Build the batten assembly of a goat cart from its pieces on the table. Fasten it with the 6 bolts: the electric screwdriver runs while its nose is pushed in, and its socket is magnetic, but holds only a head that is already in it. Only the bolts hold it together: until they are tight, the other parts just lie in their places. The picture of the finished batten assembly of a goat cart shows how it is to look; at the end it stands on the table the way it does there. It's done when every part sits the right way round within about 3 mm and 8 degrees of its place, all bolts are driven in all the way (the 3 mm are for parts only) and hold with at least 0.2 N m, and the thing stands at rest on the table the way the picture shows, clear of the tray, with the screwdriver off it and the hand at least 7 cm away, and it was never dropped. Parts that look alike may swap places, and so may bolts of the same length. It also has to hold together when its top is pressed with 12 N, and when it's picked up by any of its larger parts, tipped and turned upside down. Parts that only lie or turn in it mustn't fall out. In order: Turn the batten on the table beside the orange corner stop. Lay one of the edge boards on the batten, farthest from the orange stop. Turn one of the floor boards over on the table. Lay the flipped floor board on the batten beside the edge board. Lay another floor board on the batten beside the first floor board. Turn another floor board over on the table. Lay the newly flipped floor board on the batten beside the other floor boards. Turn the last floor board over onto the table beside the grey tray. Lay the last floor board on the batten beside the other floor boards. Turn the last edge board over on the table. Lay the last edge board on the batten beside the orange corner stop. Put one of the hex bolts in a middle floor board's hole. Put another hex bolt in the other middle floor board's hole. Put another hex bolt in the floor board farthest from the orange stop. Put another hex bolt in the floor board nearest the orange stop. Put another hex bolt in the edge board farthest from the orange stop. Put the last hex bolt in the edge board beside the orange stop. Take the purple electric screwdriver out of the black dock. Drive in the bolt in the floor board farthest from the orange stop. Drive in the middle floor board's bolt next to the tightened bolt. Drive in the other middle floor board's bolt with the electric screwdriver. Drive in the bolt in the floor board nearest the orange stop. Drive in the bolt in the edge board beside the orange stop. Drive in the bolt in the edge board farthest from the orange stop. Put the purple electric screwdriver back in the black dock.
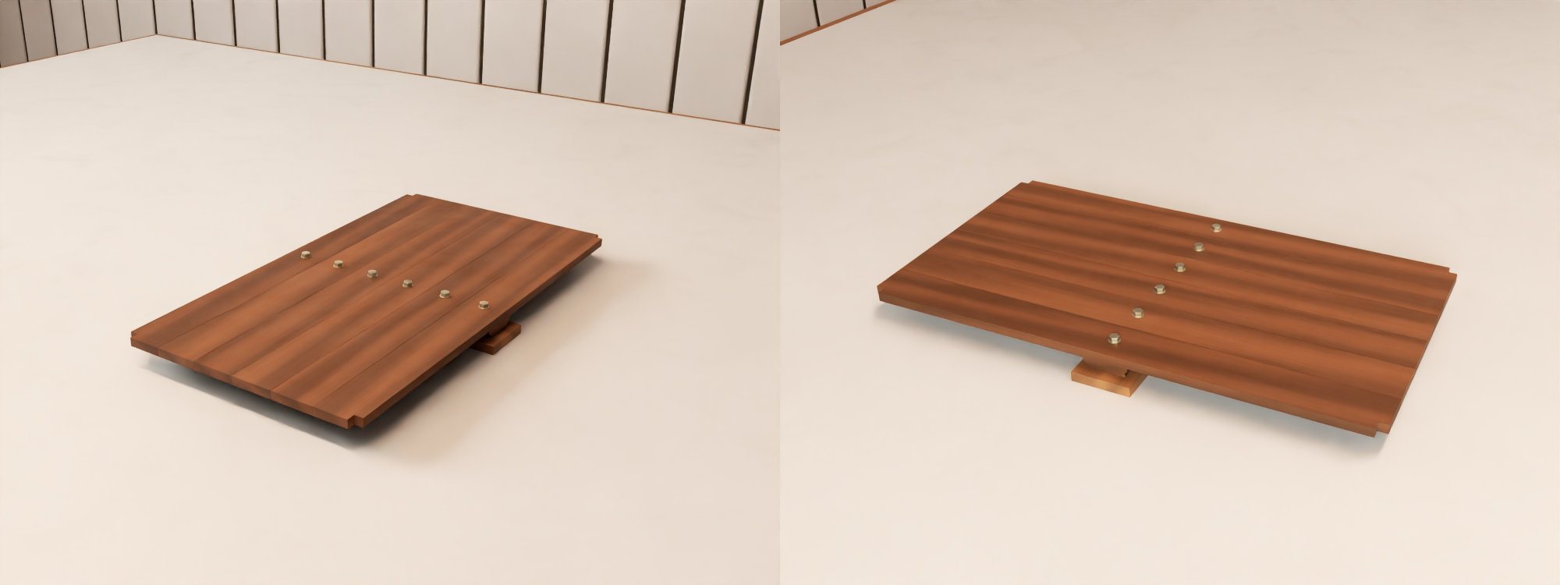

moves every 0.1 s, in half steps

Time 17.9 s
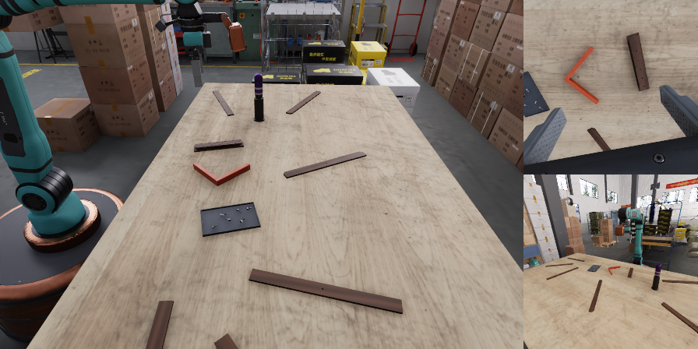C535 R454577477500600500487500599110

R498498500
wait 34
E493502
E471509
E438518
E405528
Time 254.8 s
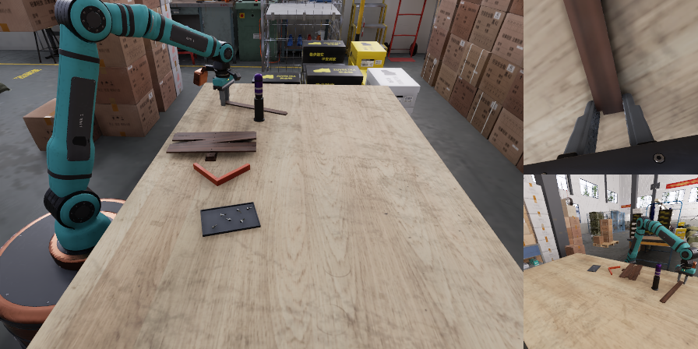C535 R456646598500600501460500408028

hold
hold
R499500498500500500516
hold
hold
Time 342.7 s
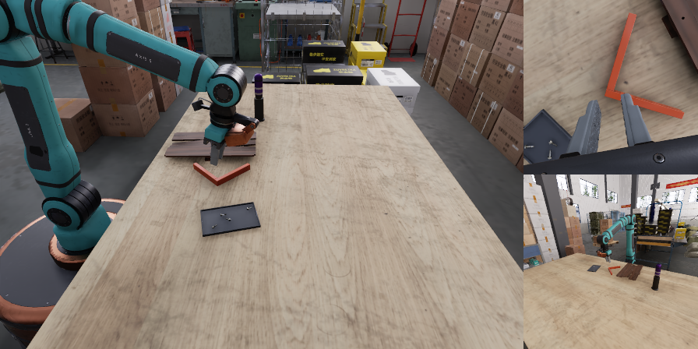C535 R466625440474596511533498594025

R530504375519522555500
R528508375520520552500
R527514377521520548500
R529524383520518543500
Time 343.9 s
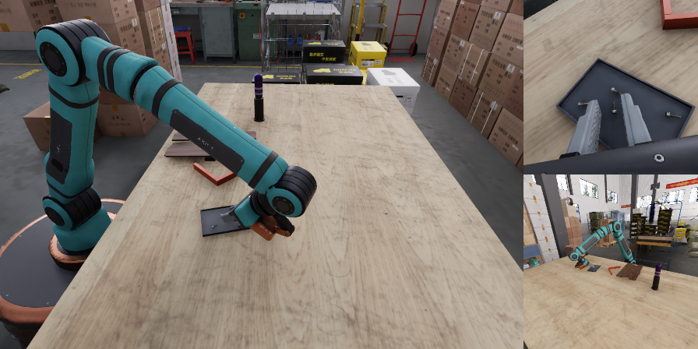C535 R476640402436565542554499584025

hold
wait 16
R498498501500500500487
R497502502500502500500
R496506505500504500500
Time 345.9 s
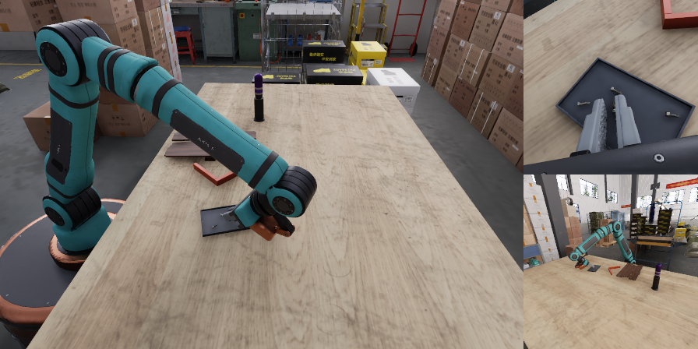C535 R476640402436565542554499584012

R496510505
R496510505
R497510502
R498508501
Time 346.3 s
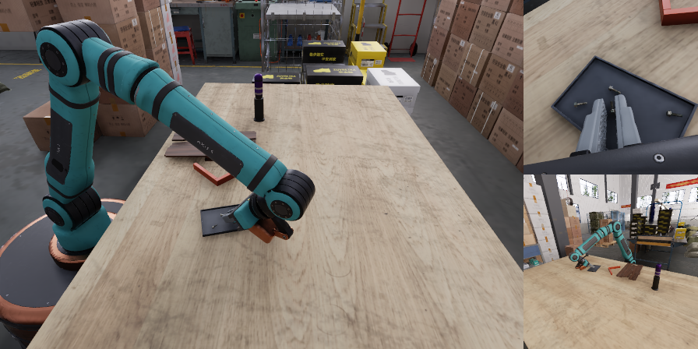C535 R475642403437564543556499583012

R498508501
R498508501
hold
hold
hold
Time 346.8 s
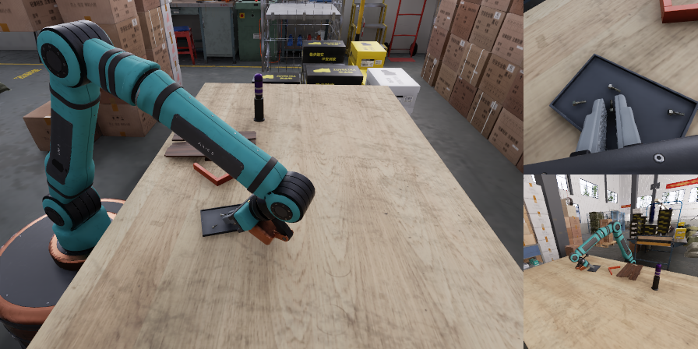C535 R476643403436564543556500583012

hold
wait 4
R498504504499500498488
hold
hold
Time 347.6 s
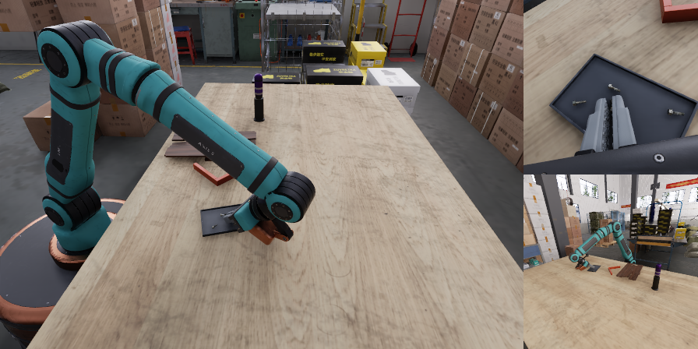C535 R476643402436564543555500583006

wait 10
R497500502
R499490503
R497470507498500497500
R494442516494496492500
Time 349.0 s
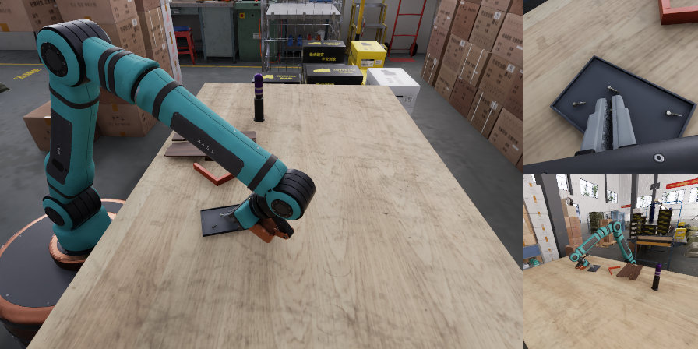C535 R476641403437565542555500583006

R489422534490494485500
R485418565487490477500
R483430592484486472500
R479448610482484467500
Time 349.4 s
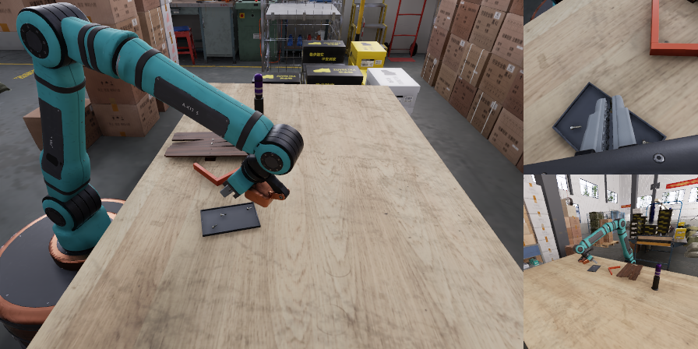C535 R473628414444576532550500587006

R477466614480482463500
R475476616480482459500
R476484618480480456500
R474490621482480453500
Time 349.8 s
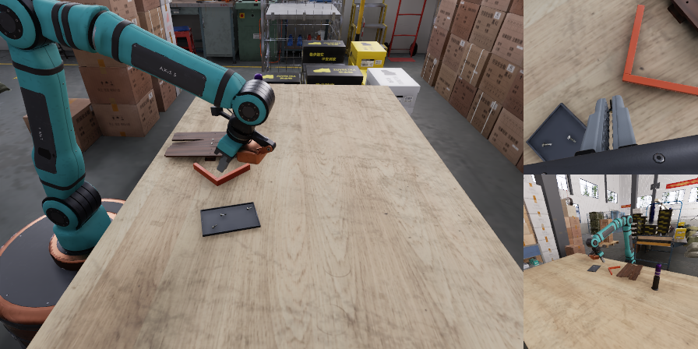C535 R469624435461591516539500592006

R470498620483480451500
R468502623484480448500
R467502625484478446500
R468500626486478446500
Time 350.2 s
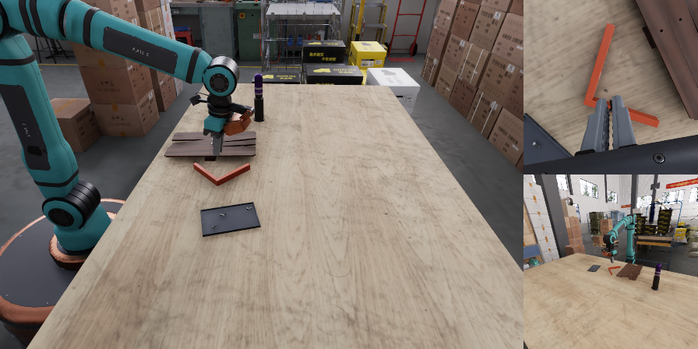C535 R464625456490599502526501596006

R469498628490478447500
R469498628492478446500
R471498627493478448500
R471500626495480450500
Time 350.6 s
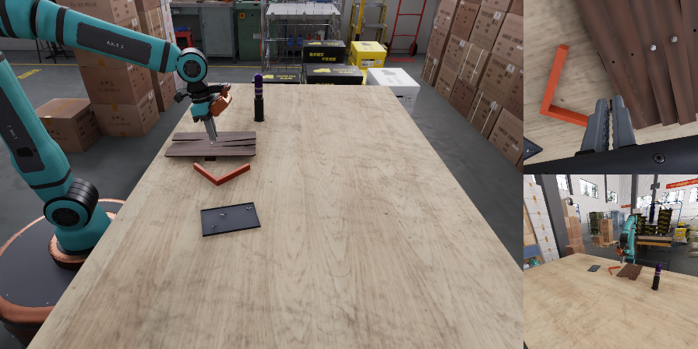C535 R459625479521598496513501599006

R473504626497482454500
R473512626499482456500
R475524621500484462500
R479540602502486470500
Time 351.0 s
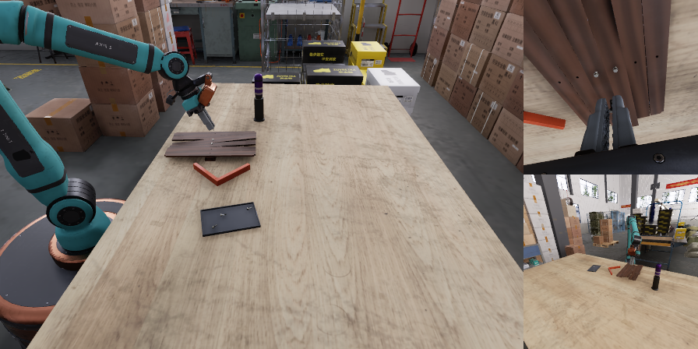C535 R454627500545589498504501600006

R485548575503490478500
R491548542
R496536518
R498520504
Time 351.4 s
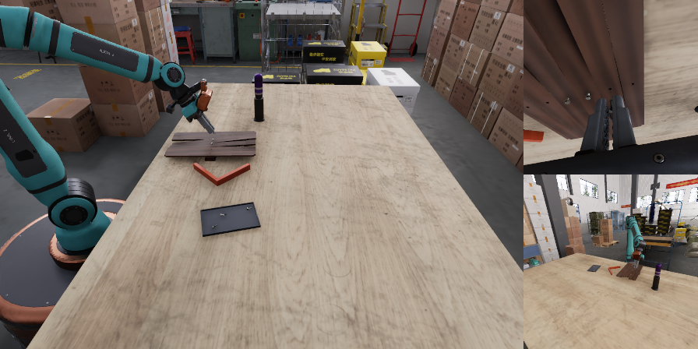C535 R453635508552586500500499600006

hold
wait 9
R498500500
R496506500
R494510500500500502500
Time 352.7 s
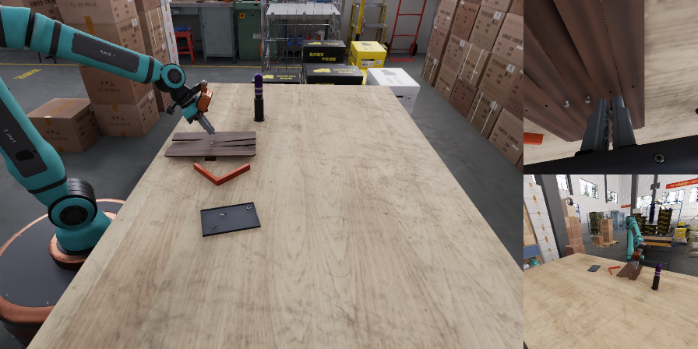C535 R453636508551586501500499600006

R494512500
R496510500
R498508500
R500504500
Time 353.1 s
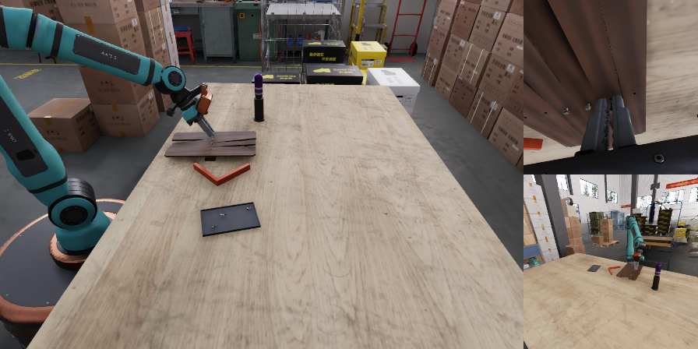C535 R453638508551586501500499600006

R500502502
R498500502
R496500502
R496500498
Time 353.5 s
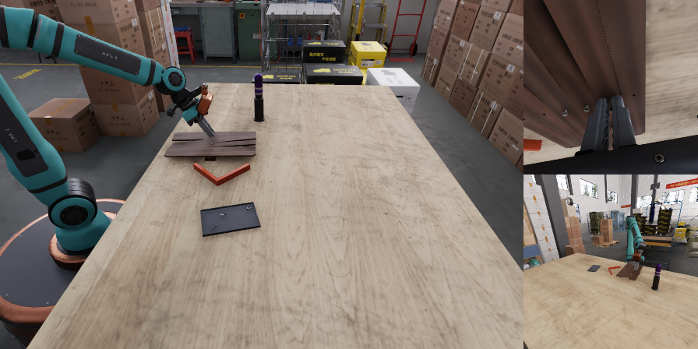C535 R453639509551586501500499600006

hold
R500500494
R502500496
R504500500
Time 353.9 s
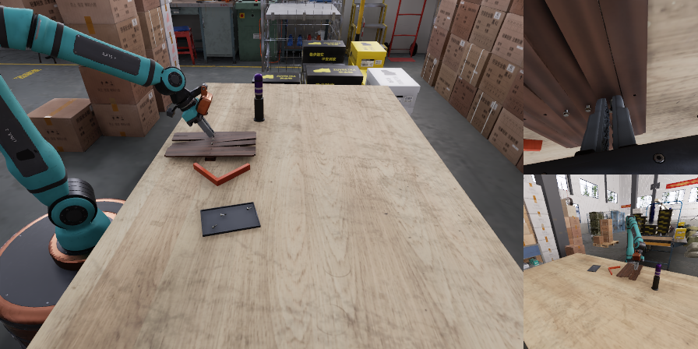C535 R453639508551586501500499600006

R502500504
R498500504
R494498502
R494498498
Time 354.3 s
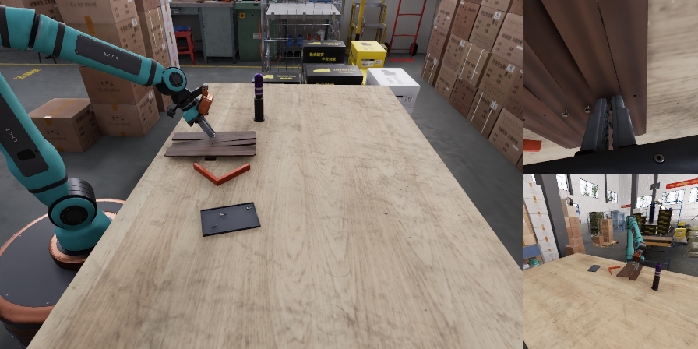C535 R453639509551586500500499600006

hold
R500498496
hold
R500500498
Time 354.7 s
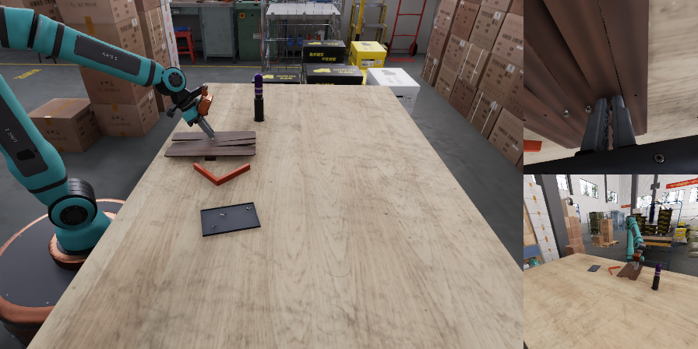C535 R453639508551586501500499600006

R498500500
hold
hold
hold
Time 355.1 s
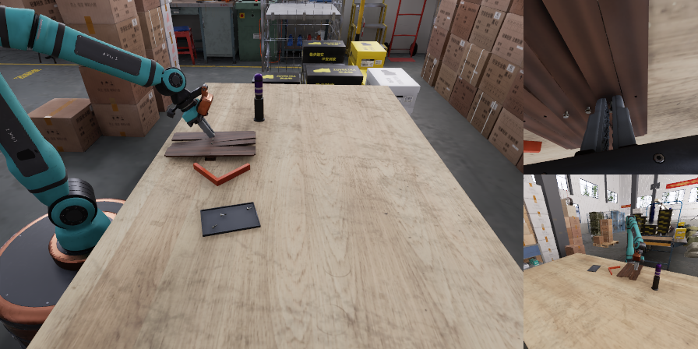C535 R453639508551586501500499600006

hold
hold
hold
hold
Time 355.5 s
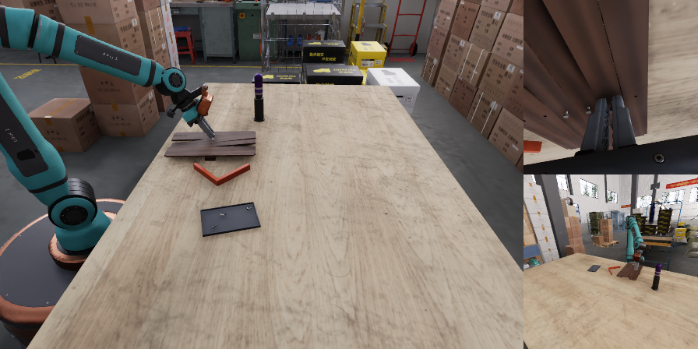C535 R453639508551586501500499600006

hold
hold
R500498500500500500514
R500498500500500500504
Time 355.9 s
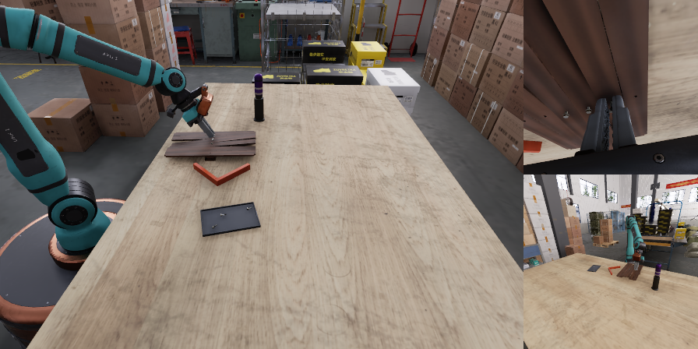C535 R453639508551586501500499600007

hold
R498498498
hold
hold
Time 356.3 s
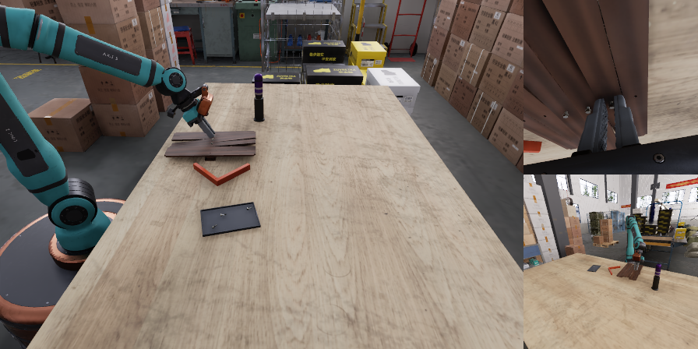C535 R453639508551586501500499600010

hold
hold
hold
hold
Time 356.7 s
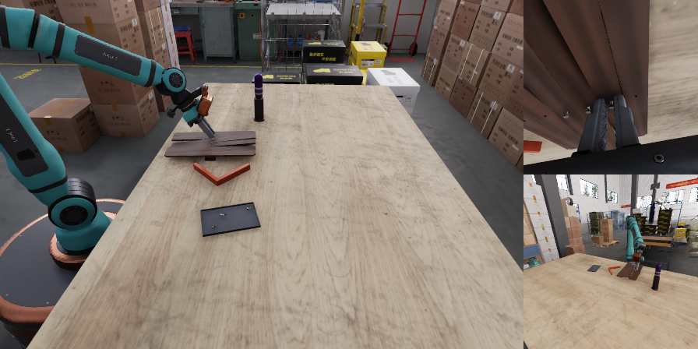C535 R453639508551586501500499600010

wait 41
R498494500
R498484498
R498466492500502502500
R500442480500510506500
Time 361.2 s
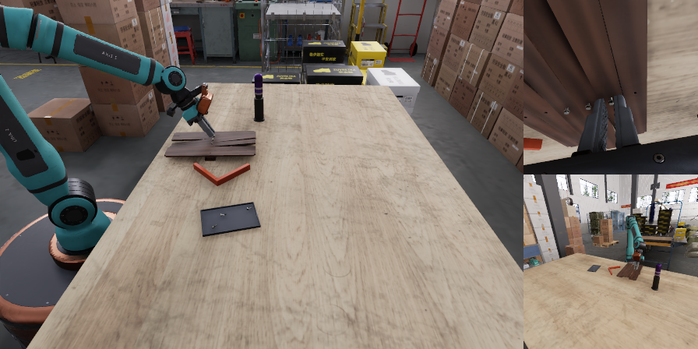C535 R453637508550586500500499600010

R504432456500520514511
R511438422502534522500
R516456393506546530515
R518476378508556535500
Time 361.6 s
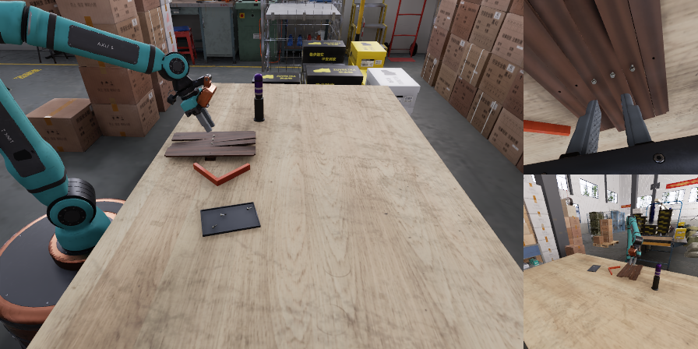C535 R454627497540592494518499598025

R516486373511560539500
R516492374515564541500
R517492374519568540500
R515496375524570540500
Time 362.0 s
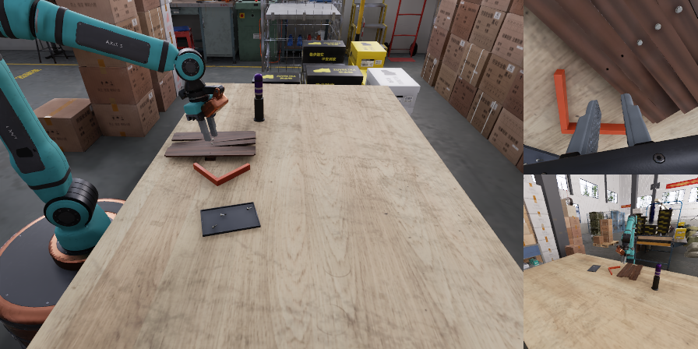C535 R458625475514599493553498585025

R513500377529572536500
R511500377534572534500
R510498379538572530500
R512496381541572526500
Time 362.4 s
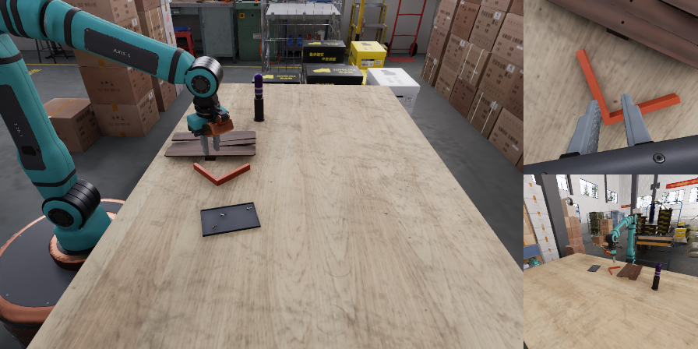C535 R460625454494599512584498555025

R514498383542572520500
R516500385544572515500
R511500385543570512500
R508500386544568507500
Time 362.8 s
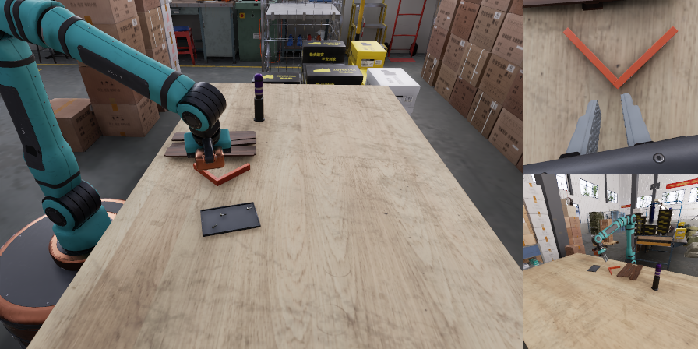C535 R463625433496591541599499513025

R507500386542564500500
R509504384540562495500
R512514383538558493500
R513530382535554490500
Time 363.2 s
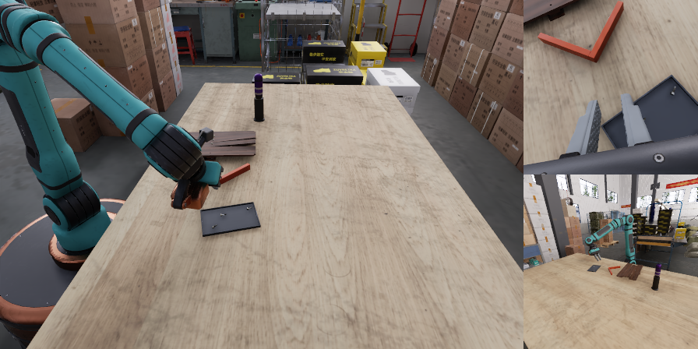C535 R465626412516577561597499475025

R510548396528548489500
R508564419522540490500
R502566449514528492500
R502552477
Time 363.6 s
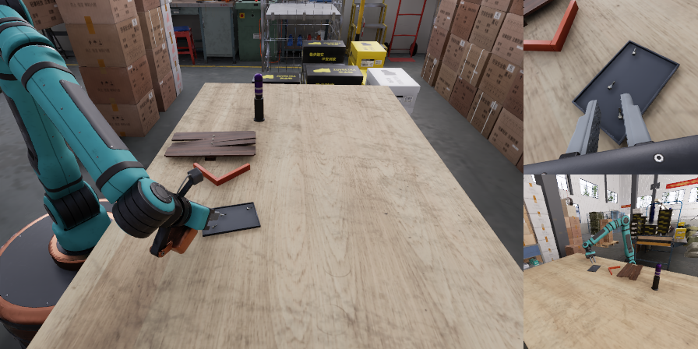C535 R466636396537566566587500451025

R499532494503506496500
R501512502
hold
hold
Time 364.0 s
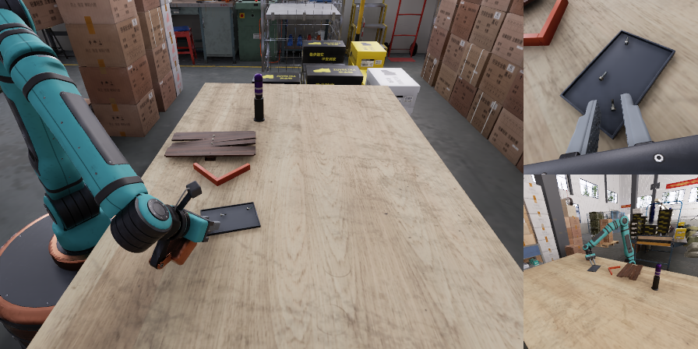C535 R467641395540564566586499449025

hold
hold
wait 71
R498498501500500500487
R500498504500502500500
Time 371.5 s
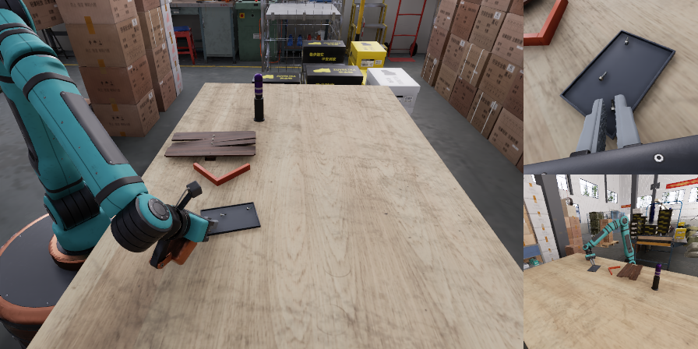C535 R467641395540564566586499449012

R502498508500504500500
R502500508
R501504506
R501510502500502500500
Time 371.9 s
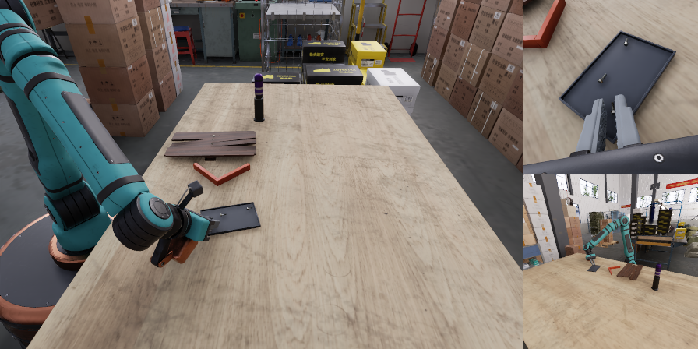C535 R467641396541564565585500447012

R501512502
R498510501
R498508504
hold
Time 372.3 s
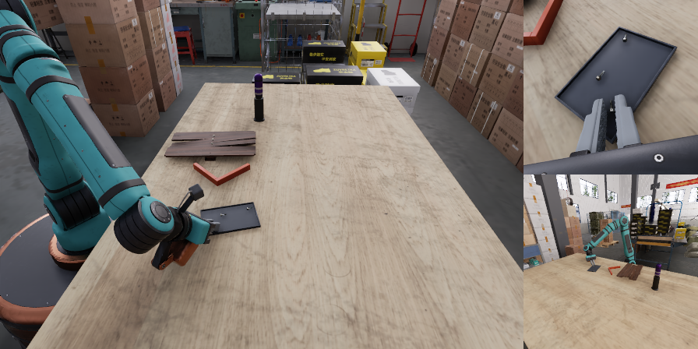C535 R468643396541564565585500447012

R499502503
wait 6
R498502501
R497502499
R496502498
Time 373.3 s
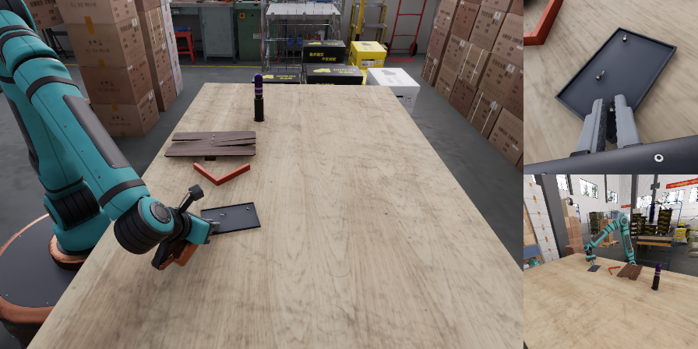C535 R467643396541564565585500447012

hold
R498502501498500501488
hold
hold
hold
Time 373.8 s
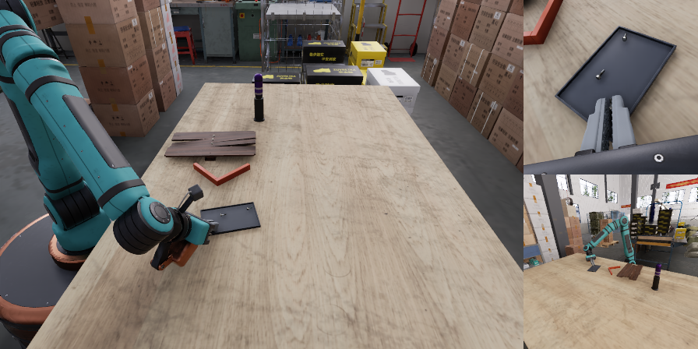C535 R467643396541564565585500447006

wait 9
R498500501
R498492501
R497478502498498501500
R496450509492488503500
R495428522485476507500
